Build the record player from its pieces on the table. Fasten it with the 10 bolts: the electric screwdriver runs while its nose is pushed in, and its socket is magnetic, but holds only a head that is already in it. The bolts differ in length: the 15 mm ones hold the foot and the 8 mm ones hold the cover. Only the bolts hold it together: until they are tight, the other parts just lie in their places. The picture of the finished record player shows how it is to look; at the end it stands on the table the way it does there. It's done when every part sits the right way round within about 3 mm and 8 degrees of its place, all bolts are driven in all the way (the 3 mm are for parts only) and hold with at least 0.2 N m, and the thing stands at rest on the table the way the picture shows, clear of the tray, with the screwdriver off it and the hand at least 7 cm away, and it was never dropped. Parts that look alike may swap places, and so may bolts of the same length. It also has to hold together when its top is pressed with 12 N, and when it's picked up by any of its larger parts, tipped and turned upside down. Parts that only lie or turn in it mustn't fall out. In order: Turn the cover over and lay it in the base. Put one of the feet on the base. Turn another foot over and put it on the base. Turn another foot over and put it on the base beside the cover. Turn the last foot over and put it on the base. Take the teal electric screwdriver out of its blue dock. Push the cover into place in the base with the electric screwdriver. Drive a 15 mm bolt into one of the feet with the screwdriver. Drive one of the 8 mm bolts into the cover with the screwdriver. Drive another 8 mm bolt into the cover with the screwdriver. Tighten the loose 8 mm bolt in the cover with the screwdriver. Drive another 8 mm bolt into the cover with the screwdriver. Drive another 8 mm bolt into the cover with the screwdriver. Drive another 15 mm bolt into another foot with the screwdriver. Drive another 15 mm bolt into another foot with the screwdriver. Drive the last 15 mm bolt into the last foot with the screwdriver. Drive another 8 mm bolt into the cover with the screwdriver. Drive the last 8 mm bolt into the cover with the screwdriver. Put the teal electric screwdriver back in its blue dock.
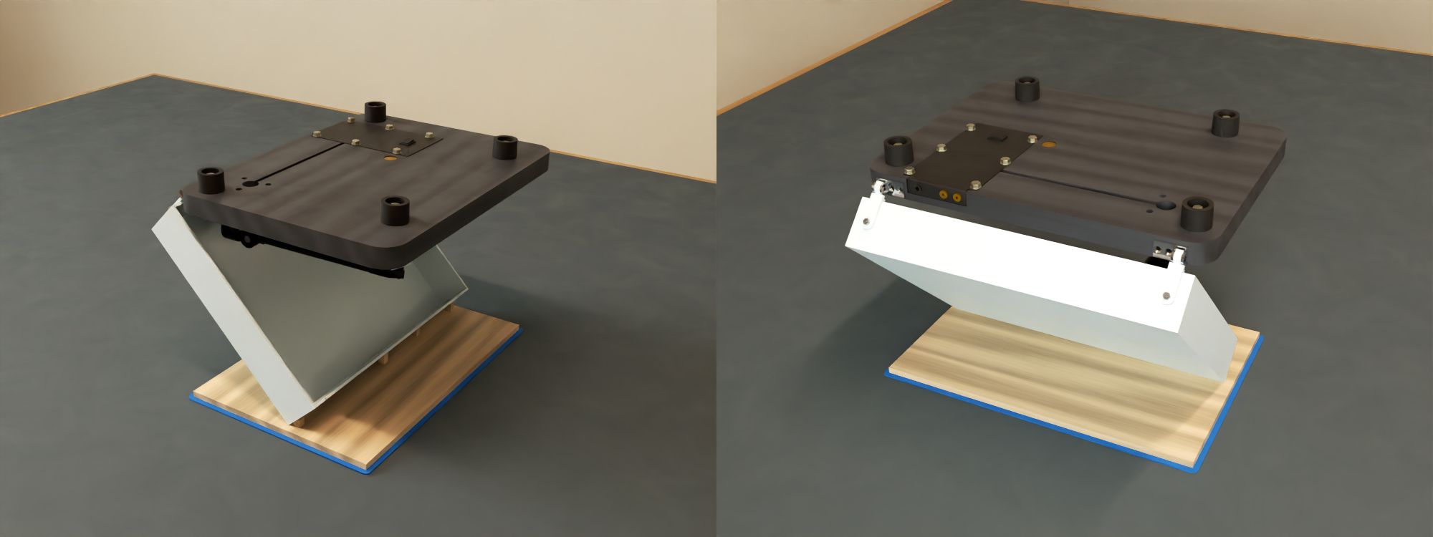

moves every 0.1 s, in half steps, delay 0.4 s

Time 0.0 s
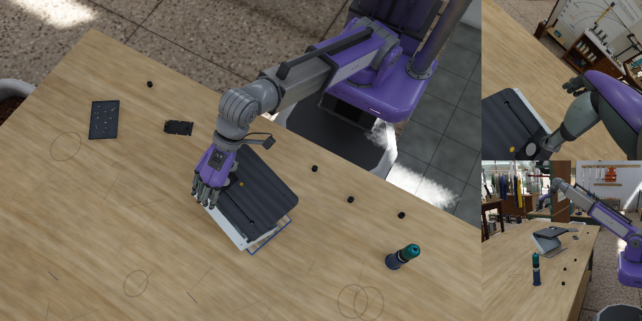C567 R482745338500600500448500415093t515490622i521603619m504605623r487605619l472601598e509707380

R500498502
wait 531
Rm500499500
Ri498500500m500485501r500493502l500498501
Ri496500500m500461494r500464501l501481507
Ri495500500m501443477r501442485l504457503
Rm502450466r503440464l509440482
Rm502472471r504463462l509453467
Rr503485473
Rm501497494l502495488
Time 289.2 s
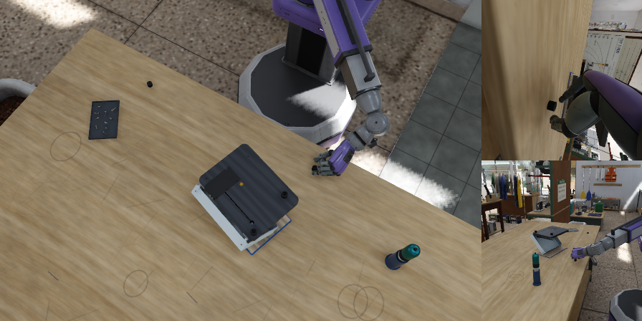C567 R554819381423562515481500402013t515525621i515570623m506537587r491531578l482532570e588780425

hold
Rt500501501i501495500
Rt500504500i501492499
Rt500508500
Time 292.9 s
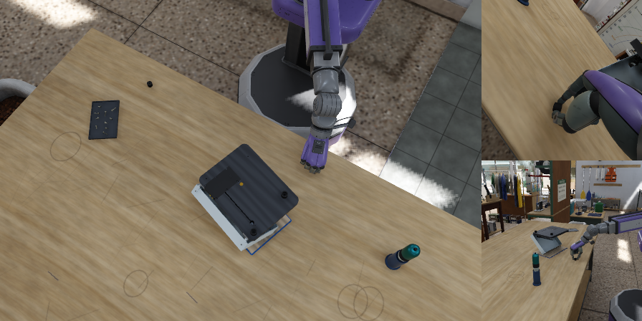C567 R552820381500600501481501402000t515535622i516564622m506534578r492530571l483531564e556767434

R490500502496502460500
R492502502496500460500
R492504502496500460500
R492504502495502464500
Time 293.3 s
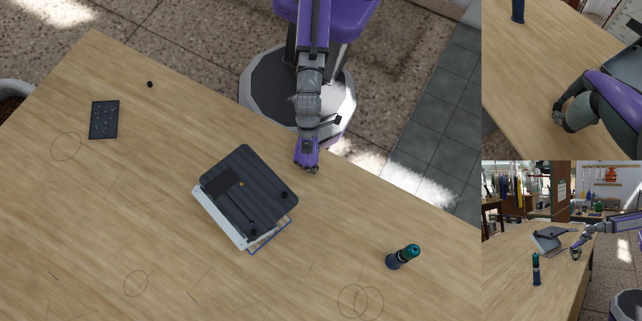C567 R552821381527596498480503402000t515534622i516564622m506534578r492530571l483531564e545768435

R492502502497502472500
R497504503497500482500
R499504502t500504499
R500502502499500496500t500502500i500498500r500500499
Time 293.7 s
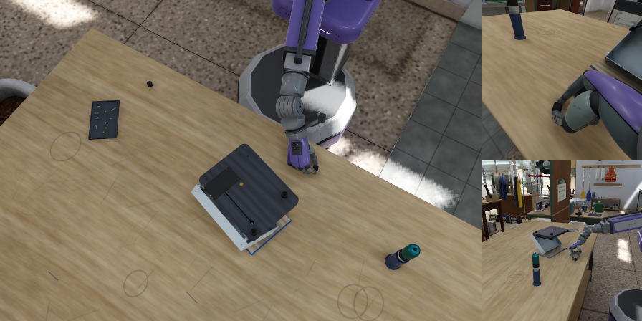C567 R551821381552585495480506402000t515534622i516564622m506534578r492530571l483531564e534773436

Rt500499500i500501500r500499500
R499498502r499500500
Rt500499500i500501500r500500499
Rt500499500i500501500r500500499
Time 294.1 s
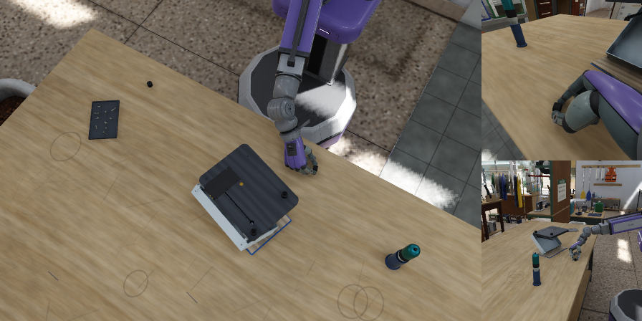C567 R551822381561579493481507402000t515534622i516564622m506534578r492530571l483531564e529777437

Rt500498500i500503500
Rt500497500i500503500m500500501r500501500
Rt500493500i499505500m500501503r500501503l499500502
Rm500501505
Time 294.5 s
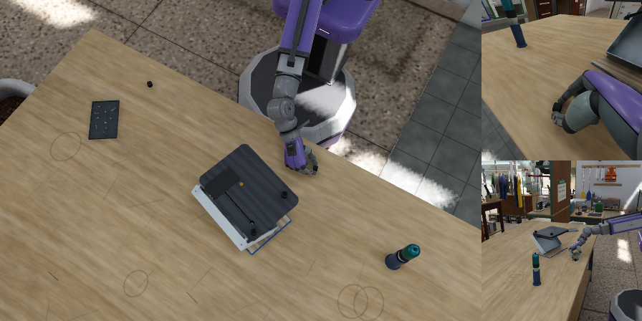C567 R551822381562578493481507402002t515533622i516565622m506534578r491529572l483531564e529777437

Rm500501505r500501503l500500502
R500498502501500506500t500498500m500501505r500501504l500501505
R502496501502500514500i500500501l500501505
R504494501502500524500
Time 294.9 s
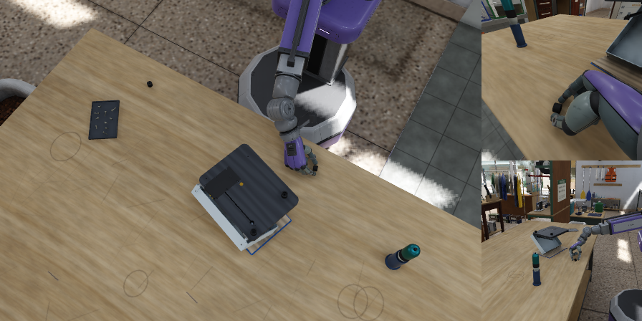C567 R551822381562578493481507402009t515528622i516569622m507535580r492530573l483531565e529777437

R505494503502498531500
R504494501501498535500
R506494500501498537500
R506492500502500539500
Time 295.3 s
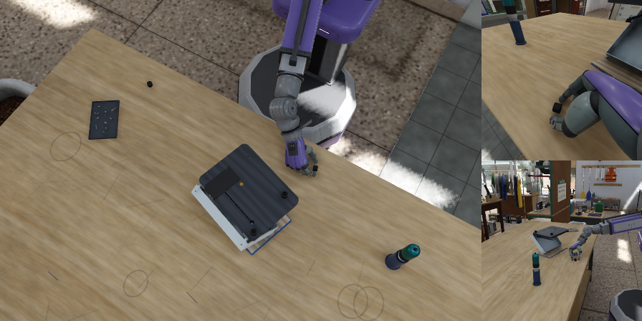C567 R551822381557582494480506402013t515525622i515571623m507536586r492531578l482532570e531776437

R506492500502500539500
R508494500504498538500
R508498498504498538500
R506498499505500536500
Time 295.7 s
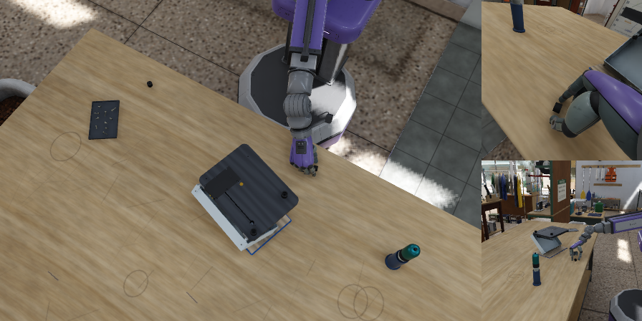C567 R552821381535594496480503402013t515525622i515571623m507536586r492531578l482532570e539771436

R506498500506500538500
R508498500508500537500
R508500500508500537500
R508500500508500537500
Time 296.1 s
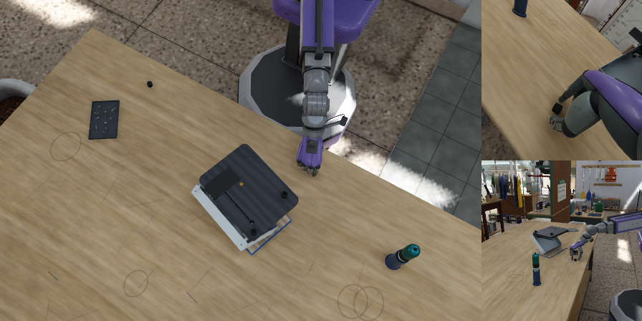C567 R552821381509600498481500402013t515525622i515571623m507536586r492531578l482532570e549768435

R508502500508500537500
R506502500508500537500
R506502500508500537500
R506500500508500537500
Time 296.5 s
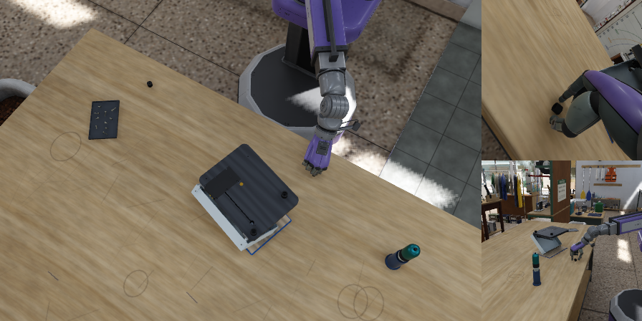C567 R553821381484599503480500402013t515525622i515571623m507536586r492531578l482532570e560768433

R506502500508500537500
R506504500508500537500
R506504500508500537500
R506504500508500537500
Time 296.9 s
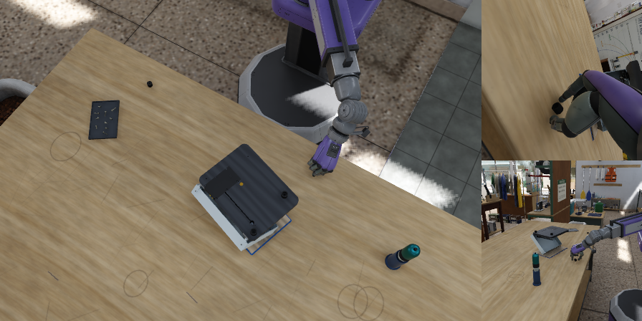C567 R554821381459591508480500402013t515525622i515571623m507536586r492531578l482532570e571770430

R506504500508500537500
R504504501506500531500
R504500501504500524500
R502500501502500514500
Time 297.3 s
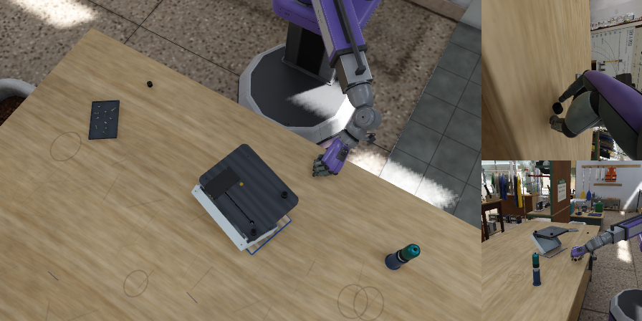C567 R554821381437577513480500402013t515525622i515571623m507536586r492531578l482532570e581775427

hold
hold
R498498500
hold
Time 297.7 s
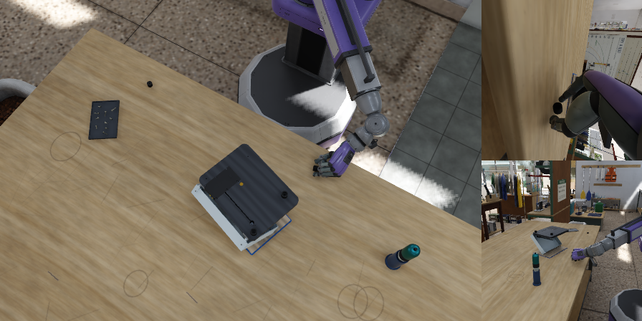C567 R555822381423563515480500402013t515525622i515571623m507536586r492531578l482532570e588781425

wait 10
R500500502
R502500500502500500500t500504500i500493499
R500500500t500507500i500492499
Rt500510500
Rt500504500i500499500
Rt500504500i500499500
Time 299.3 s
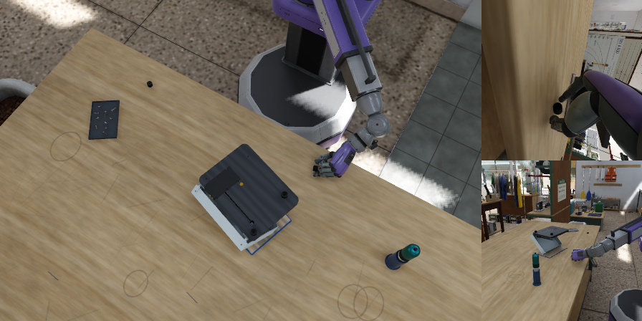C567 R555822381423562515481500402013t515525622i515571623m507536586r492531578l482532570e589782425

Rt500502499i500501500
Rt500504499i500499500m500499497r500499496l501500498
Rt501505498i501496499m500498496l501499497
Rm500498496r500499496l501499496
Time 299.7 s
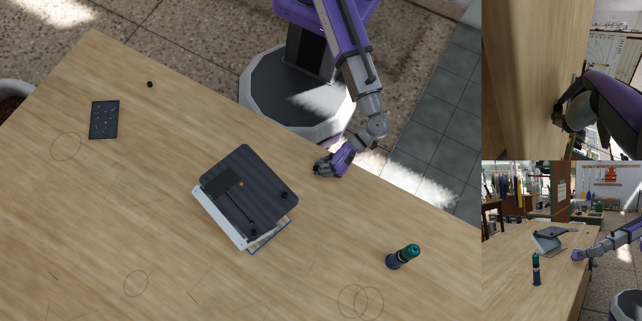C567 R555822381423561516481501402003t515533622i515564622m507536586r492531578l482532570e590782424

Rt500503499m500499496r500499496
Rr500499496l501500498
Rm500500497l500500498
Rr500500497
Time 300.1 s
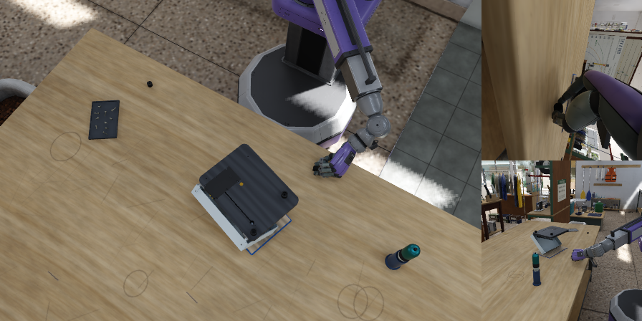C567 R555822381423562516481501402000t515534622i515565623m507535584r492531576l483532568e590782424

Ri500497500
hold
hold
Rt501503499i500496499
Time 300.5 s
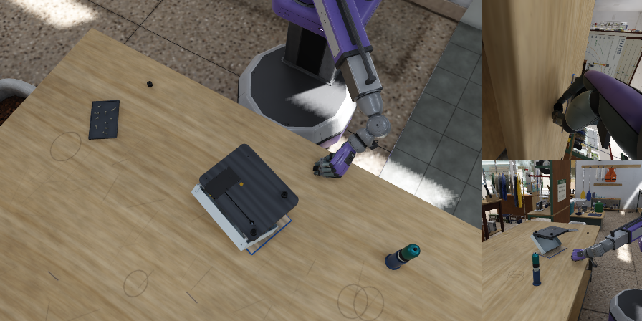C567 R555822381423562516481501402000t515534622i516564622m507534580r492530572l483531564e590782424

Rt501504499i500496499
hold
hold
hold
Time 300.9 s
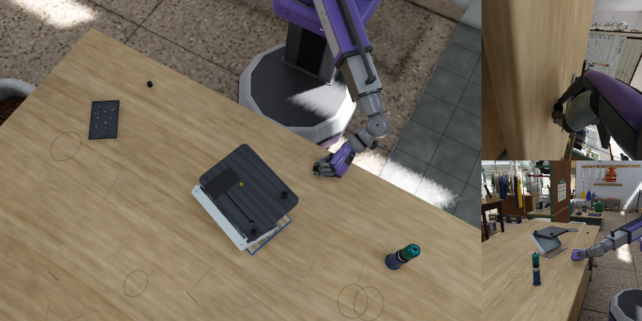C567 R555822381423562516481501402000t515534622i516564623m507534579r492530571l482531564e590782424

hold
hold
hold
hold
hold
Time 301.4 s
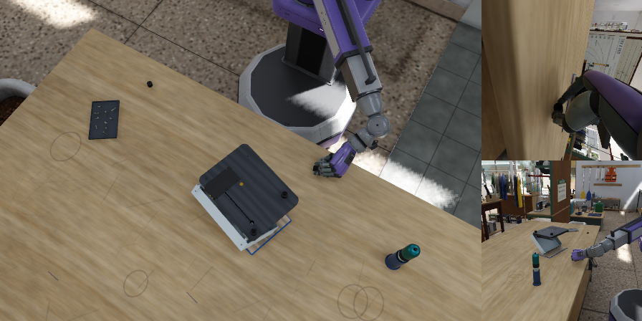C567 R555822381423562516481501402000t515534622i516564622m507534579r492530571l482531564e590782424

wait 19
Rt500504499
hold
hold
hold
hold
hold
R500498502
R500496502
R499490502500500498500
R492482502499500494500
R486474502498500490500
R478464502496500485500
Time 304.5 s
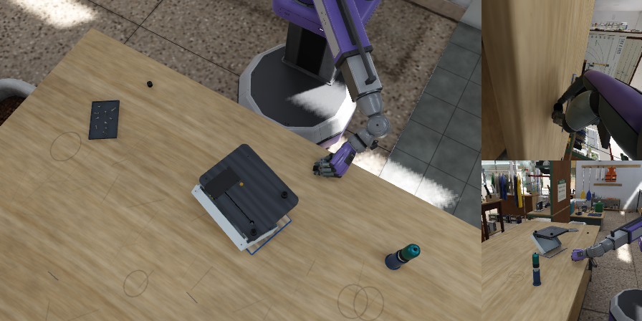C567 R555822381423561516481501402000t515534622i516564622m507534579r492530571l482531564e590782424

R469458502496500478500
R459452500494502470500
R452450500493500467500
R448448499492500463500
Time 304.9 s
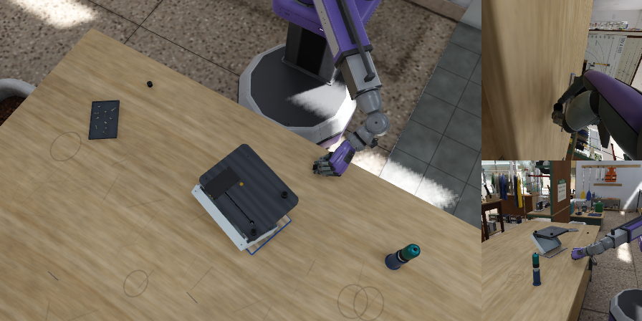C567 R554819381425564515481500402000t515534622i516564622m507534579r492530571l482531564e588779425

R447448501492500461500
R449448501490500461500t501504499
R447450501490498461500
R446452499492498463500
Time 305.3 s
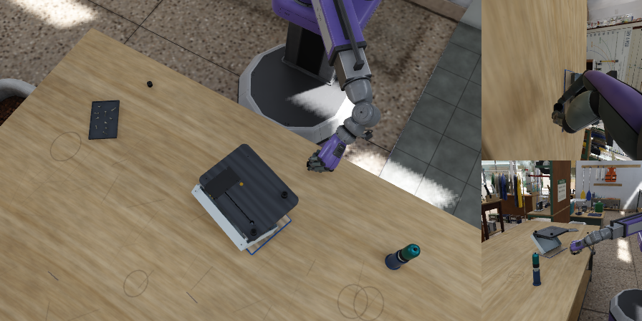C567 R547811381438578513480501402000t515534622i516564622m507534579r492530571l482531564e576767427

R444454500492500463500
R444450500492502461500t500504499
R444448500492502461500
R446446497492500461500
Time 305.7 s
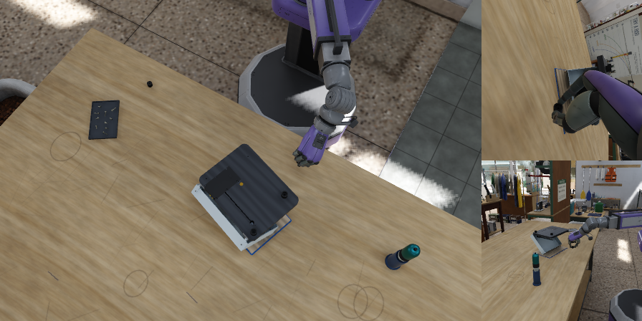C567 R538801380462592508481500402000t515534622i516564622m507534579r492530571l482531564e558754430

R445450496494500460500
R446450497494500460500
R444452498494502460500
R446454497492502461500
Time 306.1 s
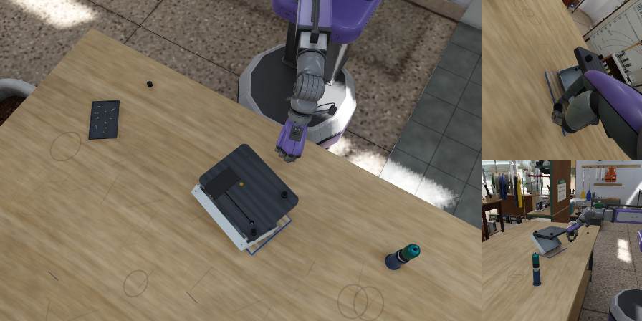C567 R528792380488599503481501402000t515534622i516564622m507534579r492530571l482531564e540744431

R445462494494500460500
R442468492494500462500
R438474491496500462500
R440482493496502462500
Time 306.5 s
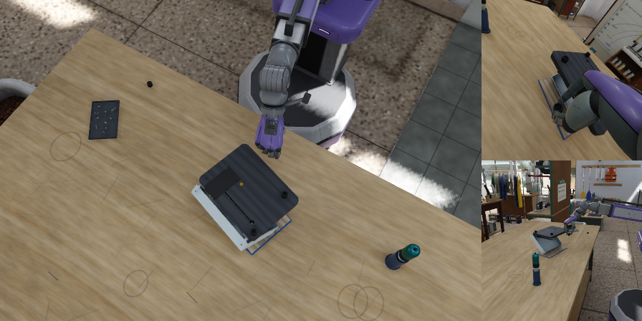C567 R518782379515599499481501402000t515534622i516564622m507534579r492530571l482531564e520737431

R444492492495502466500
R451504494495502472500
R459510494496500478500
R475514498498500486500
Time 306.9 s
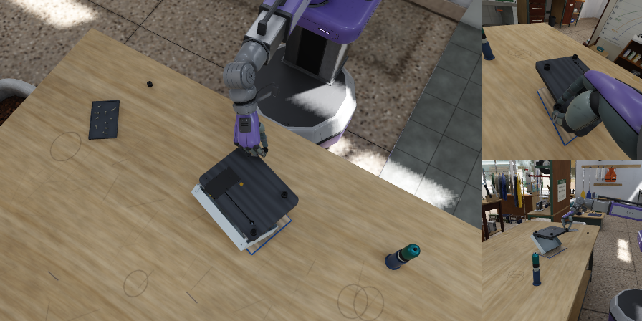C567 R508776377541591495481503402000t515534622i516564622m507534579r492530571l482531564e501735430

R485516500500502492500
R494512501499502496500
R499506502
hold
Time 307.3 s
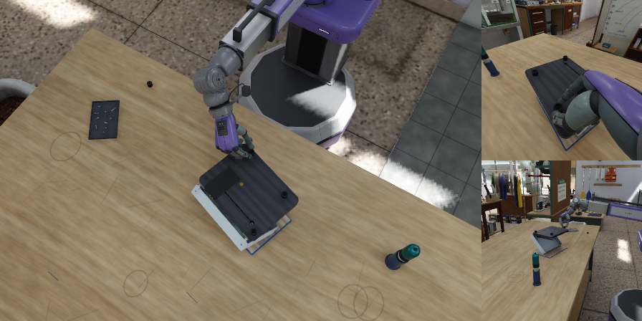C567 R499775375558581492481504402000t515534622i516564622m507534579r492530571l482531564e486739428

R500500502
hold
hold
hold
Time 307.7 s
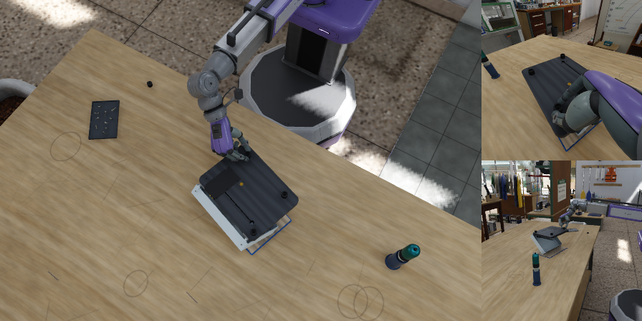C567 R497778374561579491480504402000t515534622i516564622m507534579r492530571l482531564e483742428

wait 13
R500500502
R499502504
R499504504
R499504504
hold
R501500504
